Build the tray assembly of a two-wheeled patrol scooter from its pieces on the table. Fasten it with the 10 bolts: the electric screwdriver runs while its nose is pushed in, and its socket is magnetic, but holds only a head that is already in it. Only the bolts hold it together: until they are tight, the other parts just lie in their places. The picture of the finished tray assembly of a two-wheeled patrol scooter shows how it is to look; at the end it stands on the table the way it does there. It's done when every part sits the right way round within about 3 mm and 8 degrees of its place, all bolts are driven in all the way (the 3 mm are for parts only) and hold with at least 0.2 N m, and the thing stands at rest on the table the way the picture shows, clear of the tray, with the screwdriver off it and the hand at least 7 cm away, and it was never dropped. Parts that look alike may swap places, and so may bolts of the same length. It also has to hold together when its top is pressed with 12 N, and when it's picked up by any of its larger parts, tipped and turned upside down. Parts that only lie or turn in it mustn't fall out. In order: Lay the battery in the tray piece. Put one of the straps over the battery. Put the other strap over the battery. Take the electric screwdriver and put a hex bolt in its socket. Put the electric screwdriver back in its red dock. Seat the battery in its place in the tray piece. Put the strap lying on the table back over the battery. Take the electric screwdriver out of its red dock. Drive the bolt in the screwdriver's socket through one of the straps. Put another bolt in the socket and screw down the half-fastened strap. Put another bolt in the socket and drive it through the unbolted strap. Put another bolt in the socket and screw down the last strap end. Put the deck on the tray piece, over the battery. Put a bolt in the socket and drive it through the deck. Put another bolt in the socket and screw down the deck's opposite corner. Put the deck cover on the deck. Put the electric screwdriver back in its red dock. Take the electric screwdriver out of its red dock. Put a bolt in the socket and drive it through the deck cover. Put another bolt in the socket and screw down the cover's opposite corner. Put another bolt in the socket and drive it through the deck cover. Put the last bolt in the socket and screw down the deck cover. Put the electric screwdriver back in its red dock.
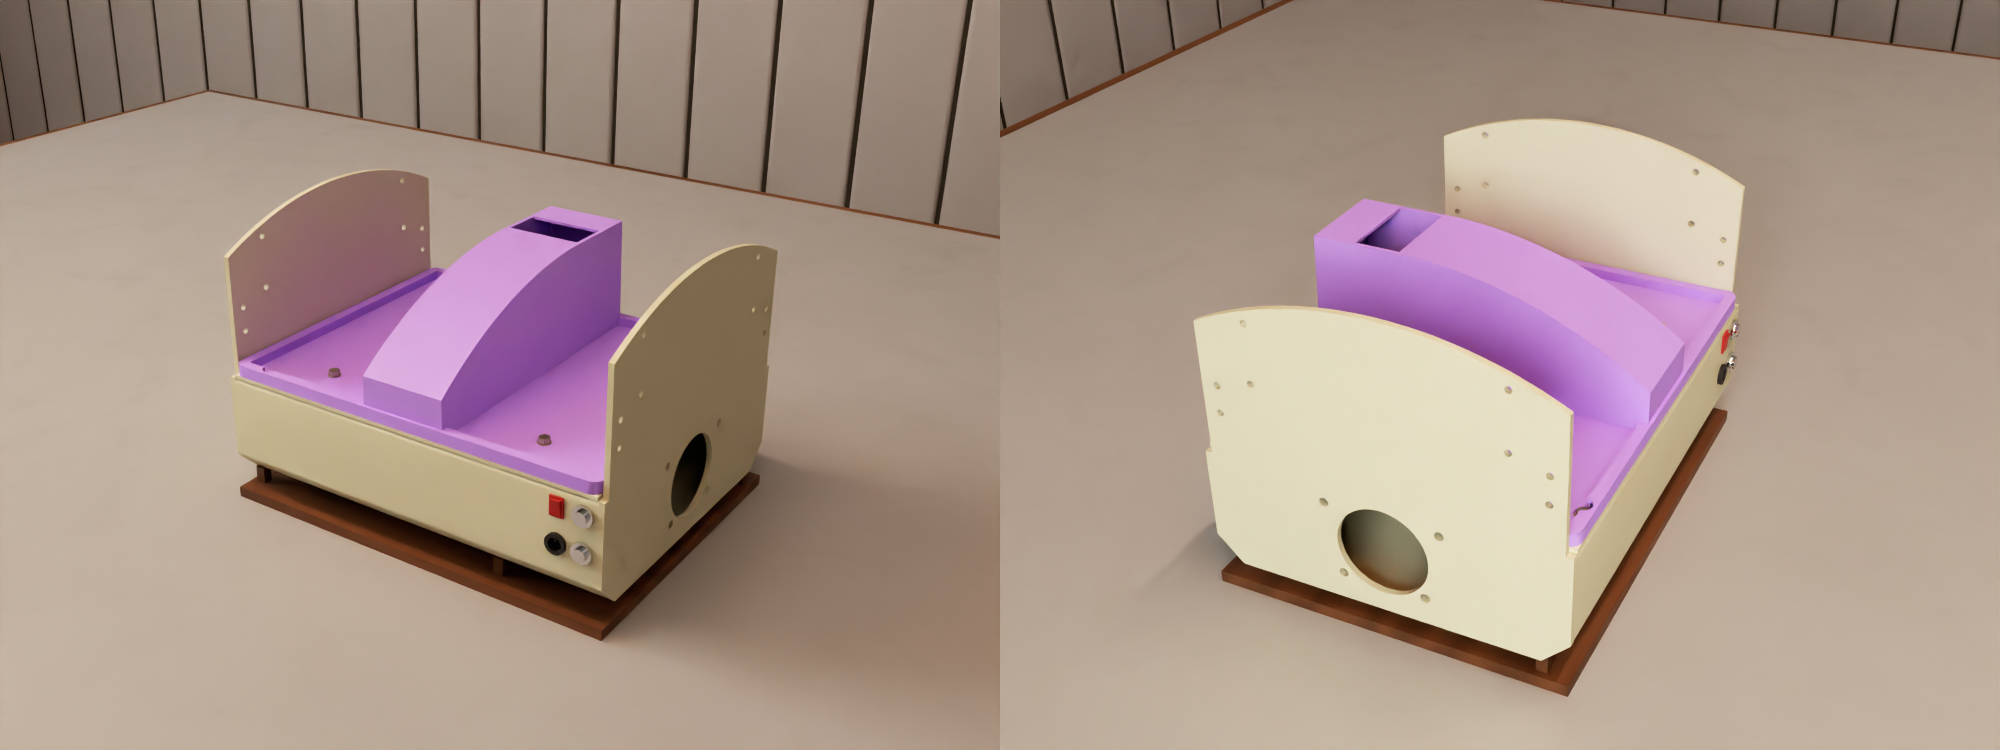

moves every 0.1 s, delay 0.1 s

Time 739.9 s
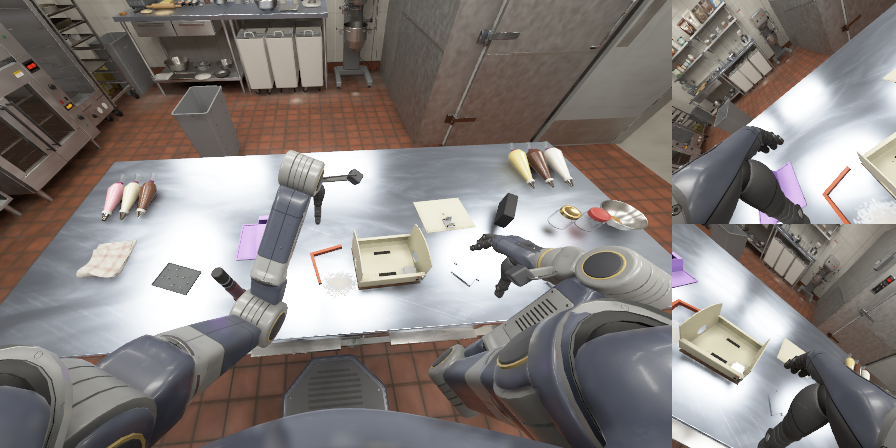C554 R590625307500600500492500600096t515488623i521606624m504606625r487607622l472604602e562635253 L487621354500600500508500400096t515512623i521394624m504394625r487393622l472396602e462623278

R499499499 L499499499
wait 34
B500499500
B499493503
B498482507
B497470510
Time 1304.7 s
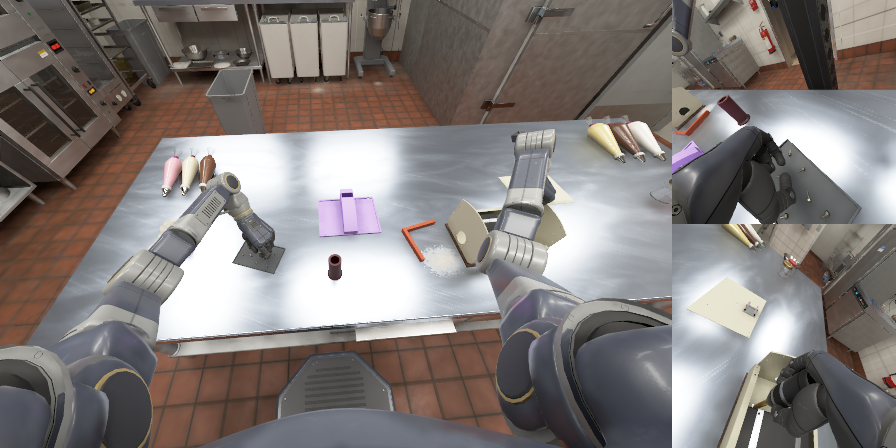C554 R644636368494600502599506491027t515528623i523569625m505571625r490543556l479542551e585601300 L439664336491598484417502555004t518466606i518440608m506456574r490460566l479461560e412603288

R499505498
R499506498
hold
hold
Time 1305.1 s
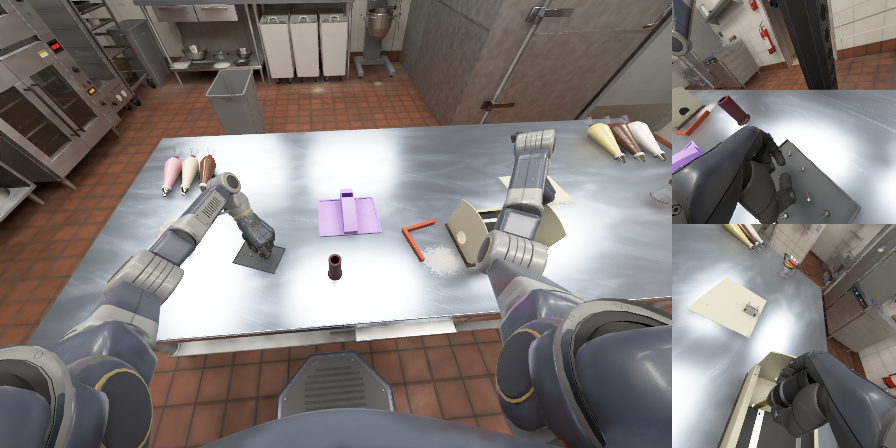C554 R644636368494600502599506491027t515528623i523569625m505571625r490543556l479542551e586601300 L439664336491598484417502555004t518466606i518440608m506456574r490460566l479461560e412603288

hold
R499506499m501483493
hold
hold
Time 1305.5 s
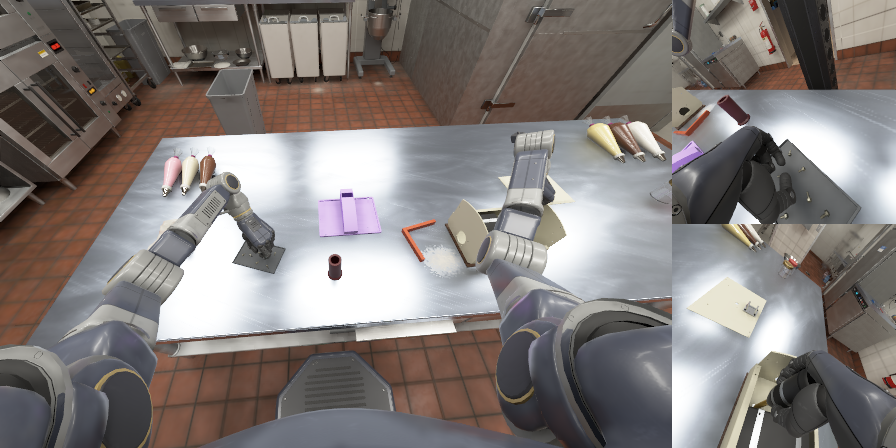C554 R644636368494600502599506491027t514528623i524569625m506571625r490543556l479542551e586601300 L439664336491598484417502555004t518466606i518440608m506456574r490460566l479461560e412603288

Rt504530488
hold
R499506498
Rt505530488
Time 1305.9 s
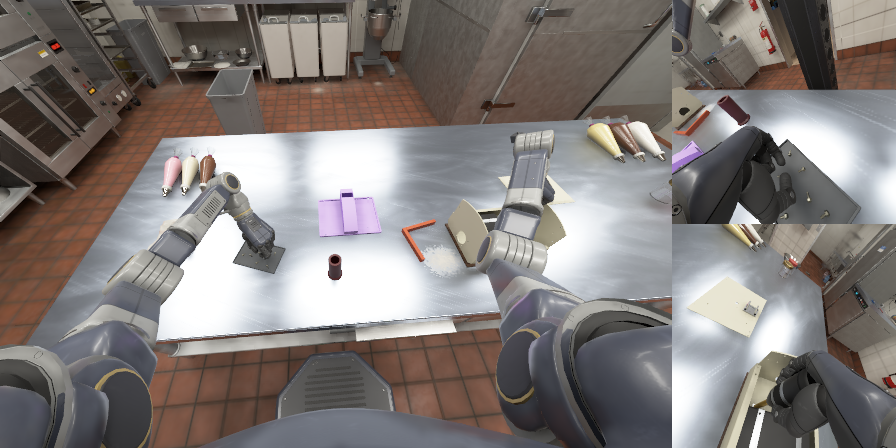C554 R644636368494600502599506491027t514528623i524569625m507571625r490543556l479542551e585601300 L439664336491598484417502555004t518466606i518440608m506456574r490460566l479461560e412603288

hold
R499506499
R499507499
hold
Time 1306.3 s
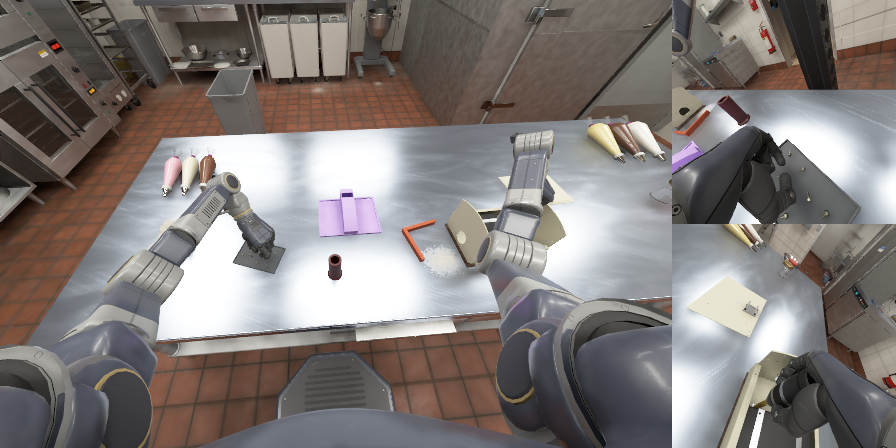C554 R644637368494600502599506491027t514528623i524569625m507571625r490543556l479542551e585601300 L439664336491598484417502555004t518466606i518440608m506456574r490460566l479461560e412603289

hold
Rt505530488
hold
R499507498
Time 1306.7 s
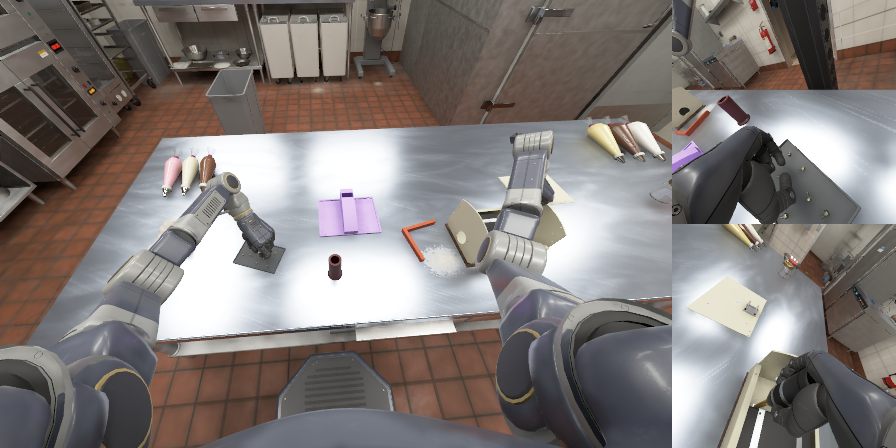C554 R644637368494600502599506491027t515528623i524569625m507571625r490543556l479542551e585601300 L439664336491598484417502555004t518466606i518440608m506456574r490460566l479461560e412603289

hold
hold
hold
R499507499
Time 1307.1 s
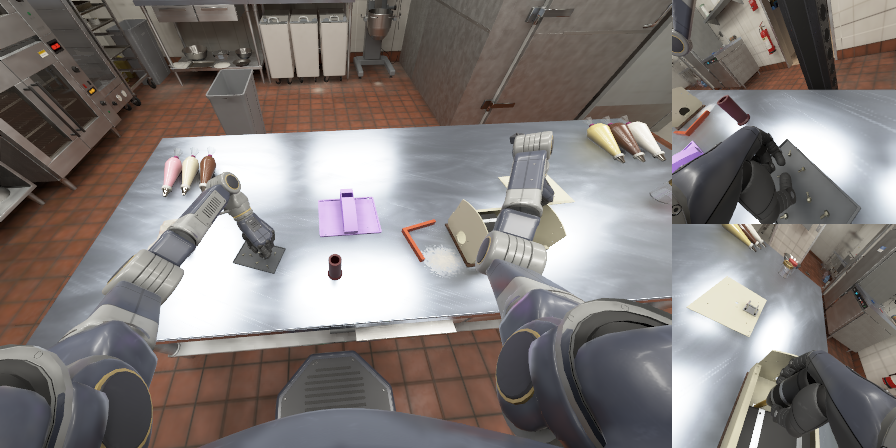C554 R644637368494600502599506491027t515528623i524569625m507571624r490543556l479542551e585602300 L439664336491598484417502555004t518466606i518440608m506456574r490460566l479461560e412603289

hold
R499508498
hold
R499507498t510530488m498482493
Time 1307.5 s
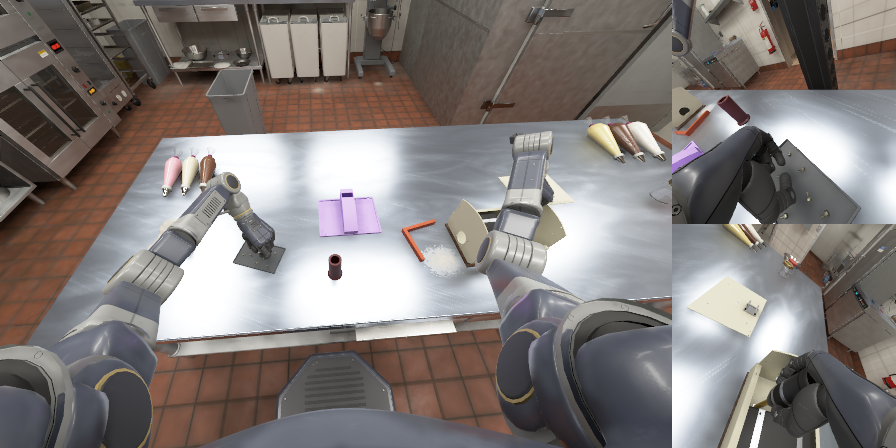C554 R644637369495600502599506492026t509528623i524567625m508572624r490543556l479542551e585602300 L439664336492598484417502555004t518466606i518440608m506456574r490460566l479461560e412603289

R500507497t515531488
hold
Ri497486496m499483494
Rt504531488i497485496
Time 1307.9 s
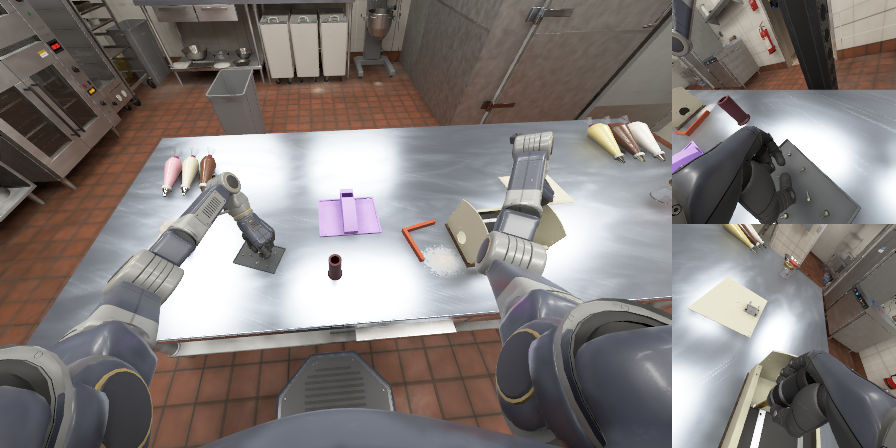C554 R644637368495600502599506491027t518528623i524570625m507570624r490543556l479542551e585602300 L439664336491598484417502555004t518466606i518440608m506456574r490460566l479461560e412603289

hold
Rt502531488
hold
Rt501530488e490500505
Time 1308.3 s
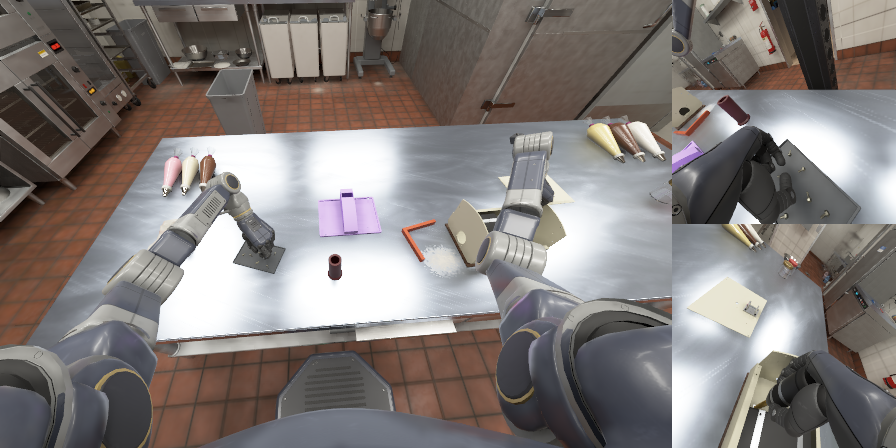C554 R644637368495600502599506491027t519528623i523570625m507570624r490543556l479542551e585602300 L439664336491598484417502555004t518466606i518440608m506456574r490460566l479461560e412603289

hold
L500500499
hold
Rt501530488
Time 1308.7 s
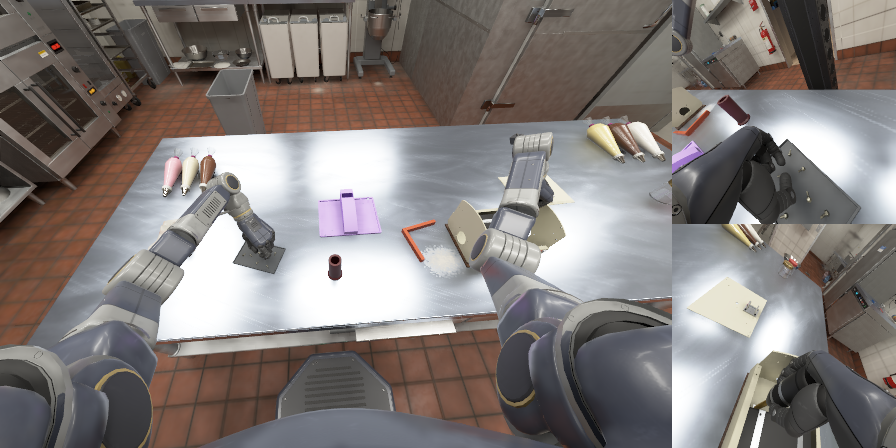C554 R644638368495600502599506491027t518528623i523570625m507570624r490543556l479542551e583602301 L439664336492598484417502555004t518466606i518440608m506456574r490460566l479461560e412603288

Rt500530488
hold
Ri499485496
hold
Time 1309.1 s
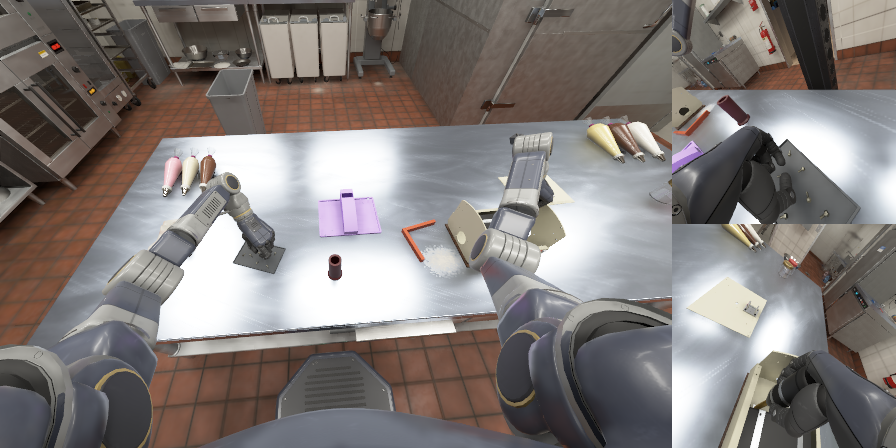C554 R644638368495600503599506491027t518528623i523570625m507570624r490543556l479542551e583602301 L439664336491598484417502555004t518466606i518440608m506456574r490460566l479461560e412603288

Rt500530488
hold
hold
hold
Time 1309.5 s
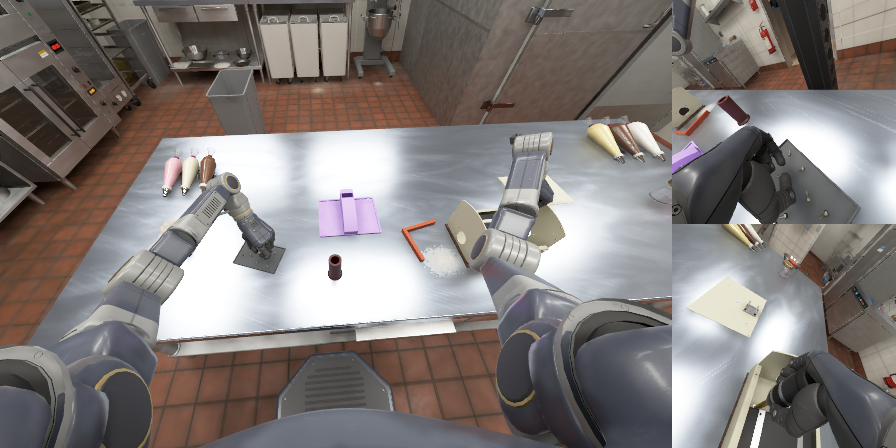C554 R644638368495600503599506491027t517528623i524570625m507570624r490543556l479542551e583602301 L439664336491598484417502555004t518466606i518440608m506456574r490460566l479461560e412603288

hold
Rt500530488
hold
hold
hold
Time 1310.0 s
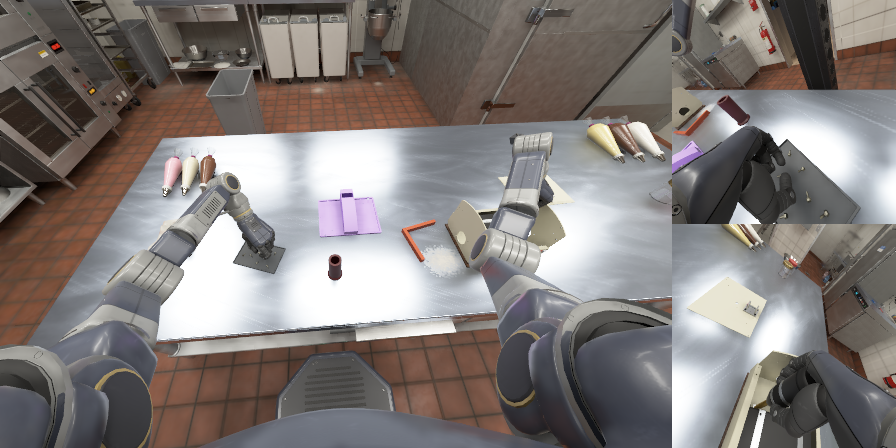C554 R644638368495600503599506491027t516528623i524570625m507571624r490543556l479542551e583602301 L439664336491598484417502555004t518466606i518440608m506456574r490460566l479461560e412603288

hold
hold
hold
Rt500530488
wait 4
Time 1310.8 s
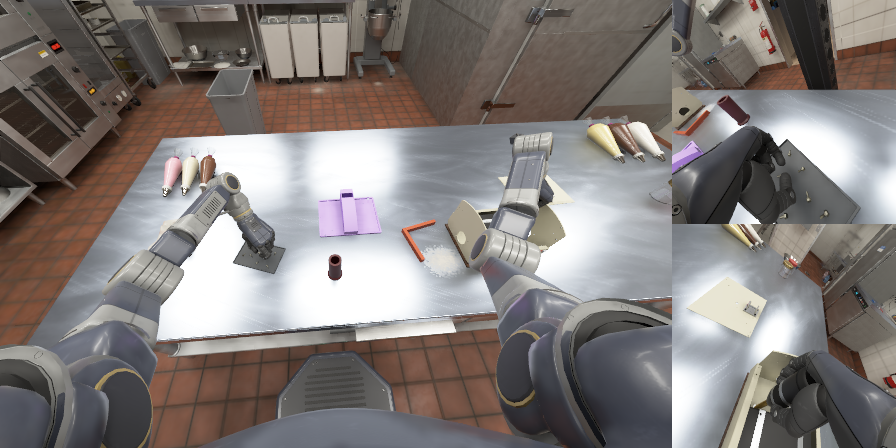C554 R644638368494600503599506491027t516528623i524570625m507571624r490543556l479542551e583602301 L439664336492598484417502555004t518466606i518440608m506456574r490460566l479461560e412603288

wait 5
L500500499
R499504498 L499503496500501500500
R499501497 L498508493500502500500
R499495498 L497511492500503500500
R500491499m499484494 L497512492
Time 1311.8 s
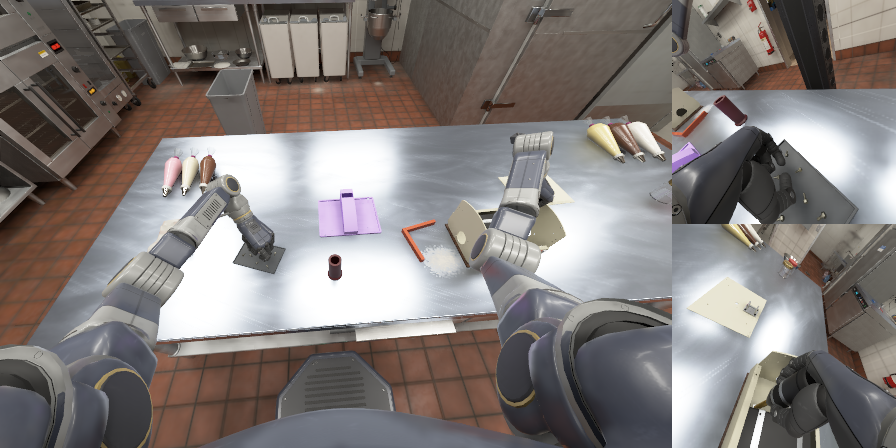C554 R644637368494600502599506491027t516528623i524570625m507571624r490543556l479542551e583601301 L438667334491598484418502557004t518466606i518440608m506456574r490460566l479461560e412605287

R500488499 L497512494499501500500
R500485498 L498510496500501500500
Rm500483494 L498507497
R499495498 L499505498
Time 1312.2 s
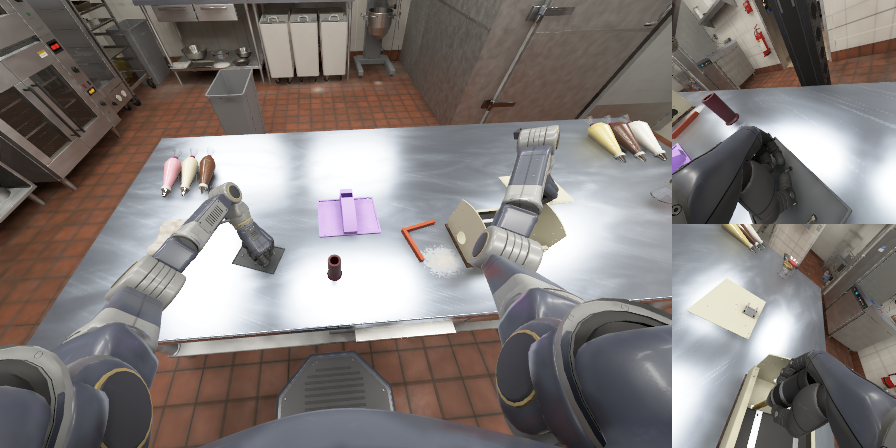C554 R644633368494600502599506491027t514528623i524569625m506571625r490543556l479542551e583600302 L437672332491598484419502559003t518466606i518440608m506456574r490460566l479461560e412606286

hold
Rt503530488
Lt500500502
Li499499501
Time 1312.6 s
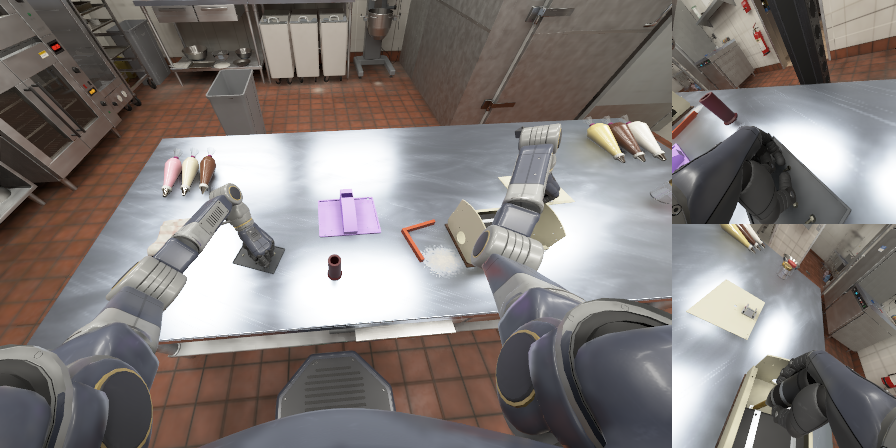C554 R644633368493600502599507491027t514528623i524569625m507571625r490543556l479542551e583600302 L437672333491598485419502559003t518466605i518440607m506456574r490460566l479461560e412606286

R499498499t504530488
Lt499501502
Lt500499502i500502501
Lt500497501i501504500
Li501505500
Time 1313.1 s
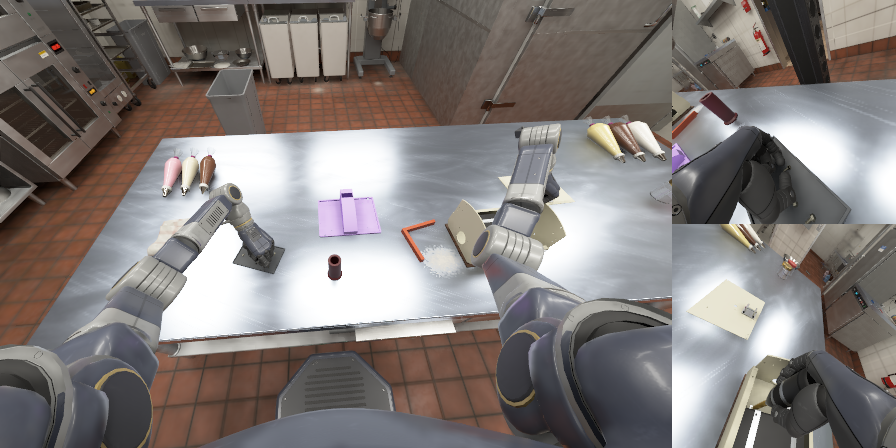C554 R644633368493600502599507491027t514528623i524569625m507571625r490543556l479542551e583600302 L437672333491598485419501559002t518465606i518441608m506456574r490460566l479461560e412606286

L499504498t499497500i500505500
Rt504530488 Lt499498501i500504501
Li500504500
Lt499499501
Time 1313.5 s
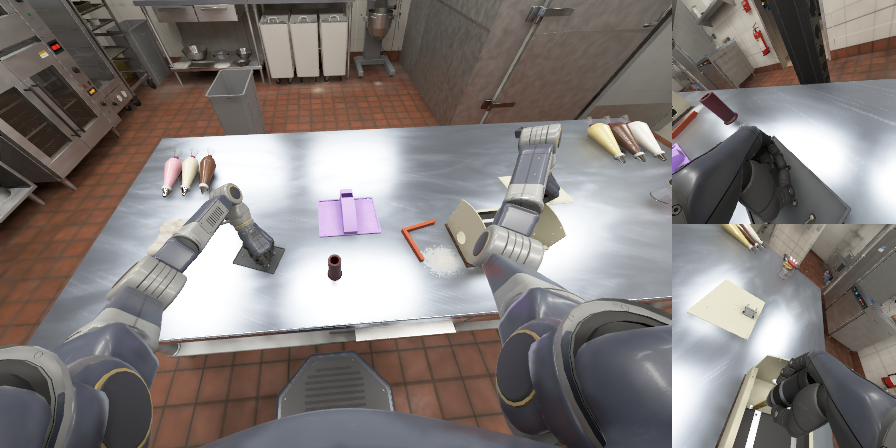C554 R644633368493600502599507491027t515528623i524569625m507571625r490543556l479542551e583600302 L437672333491598485419502559000t518462605i519447607m506456574r490460566l479461560e412606286

Lt500497501
Lt500501500i500501500
Lt500498499i500503499m500500498r500499498l500500498
Rt504530488 Li501503498m500500497r500500497
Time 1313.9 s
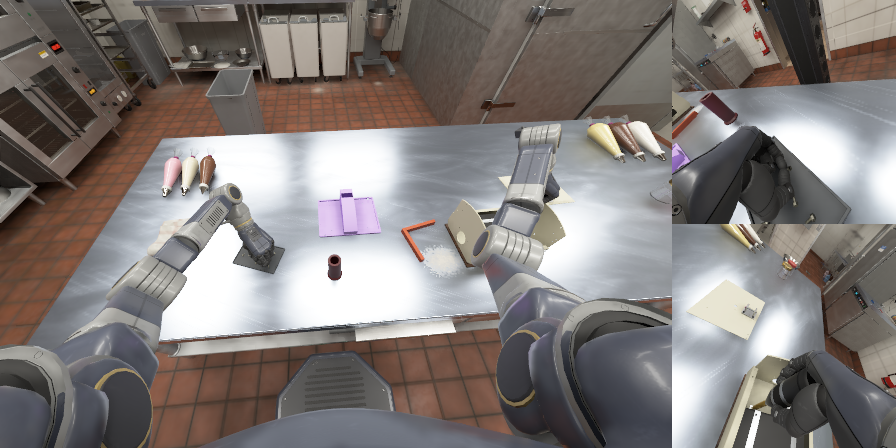C554 R644633368493600502599507491027t515528623i524569625m507571625r490543556l479542551e583600302 L437672333491598485419502559000t518461605i519448607m506456574r490460566l479461560e412606286

Lm500500497r500500497l501500497
Lm500500497r500500497
Li500503499m500500497r500500497l501499498
Lm500500497r500500497l500500498
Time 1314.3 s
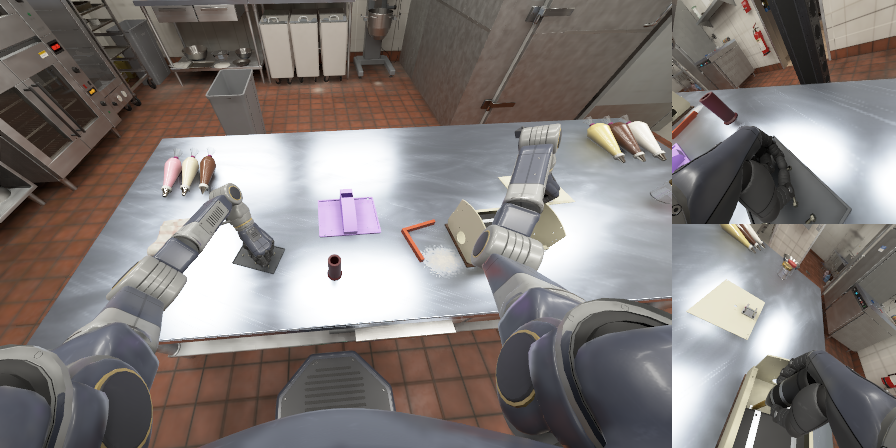C554 R644633368493600502599507491027t515528623i524569625m507571625r490543556l479542551e583600302 L437672333491598485419502559000t518461605i520448607m506456570r490460562l479461556e412606286

Lm500500497r500500497l500500498
Lm500500497r500499497l500500498
Lm500500497l500499498
hold
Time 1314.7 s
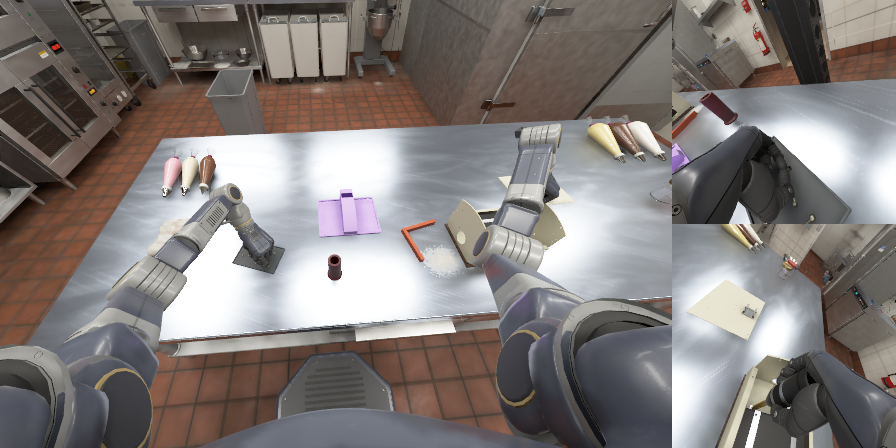C554 R644633368493600502599507491027t515528623i524569625m507571625r490543556l479542551e583600302 L437672333491598485419502559000t518461605i519448607m507456566r490459559l479460554e412606286

Lr500499499l500499499
hold
Lr500499499
L499502498
L499498498
L499493498
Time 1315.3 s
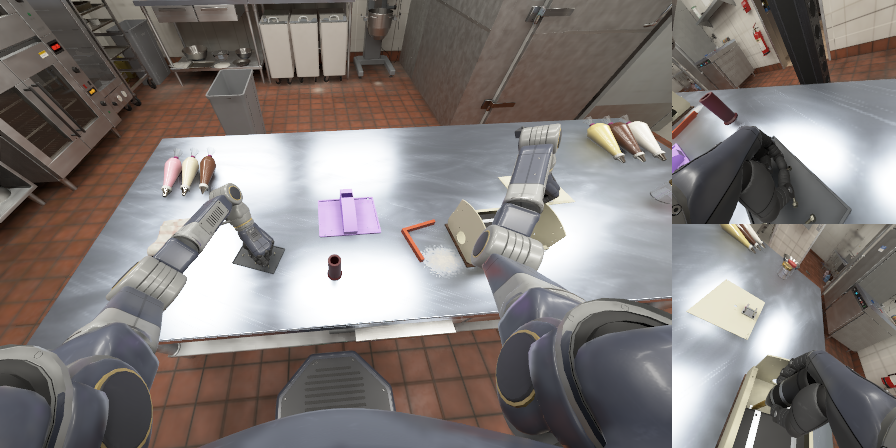C554 R644633368493600502599507491027t515528623i524569625m507571625r490543556l479542551e583600302 L437672332491598484419502559000t518461605i519448607m507456564r490458557l479459552e412606286

Rt504530488 L499490499t500497499e496494502
L499490499
L500494498
L500498498
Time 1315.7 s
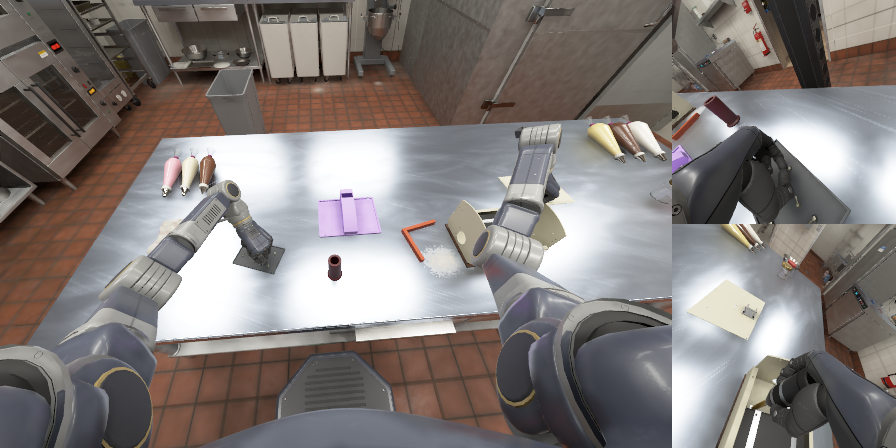C554 R644633368493600502599507491027t516528623i524569625m507571625r490543556l479542551e583600302 L437668332491598485419502559000t518461606i519448607m507456564r490458557l479459552e411605286

hold
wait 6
Rt502530488
hold
hold
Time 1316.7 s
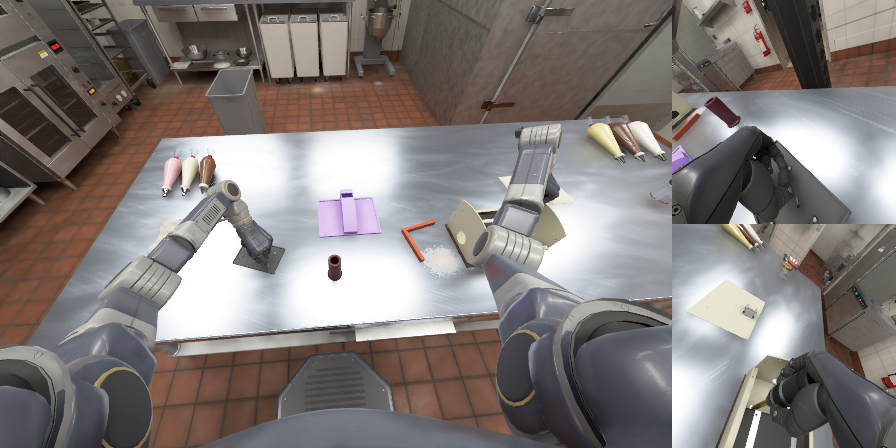C554 R644633368494600502599507491027t516528623i524569625m507571625r490543556l479542551e583600302 L437668332491598484419502559000t518461606i519448607m507456564r490458557l479459552e411605286

hold
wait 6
Lt501497499
hold
hold
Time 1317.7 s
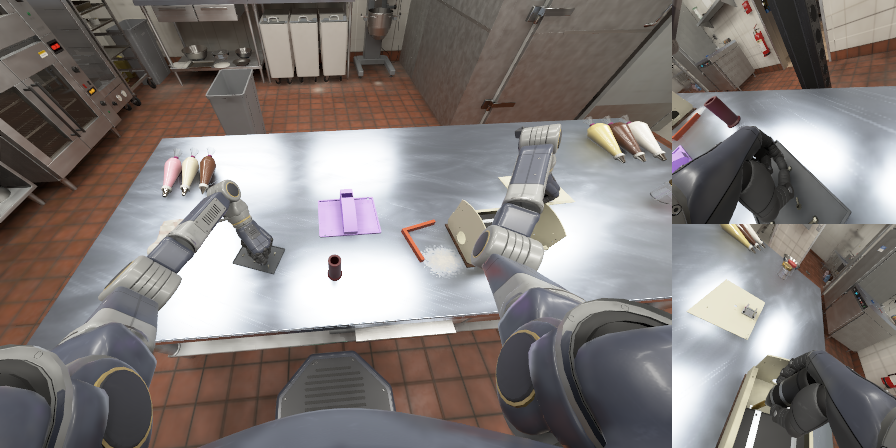C554 R644633368493600502599507491027t516528623i524569625m507571625r490543556l479542551e583600302 L437668332491598484419502559000t518461606i519448607m507456564r490458557l479459552e411605286

hold
hold
hold
hold
hold
hold
hold
Rm499483493
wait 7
Lt500497498
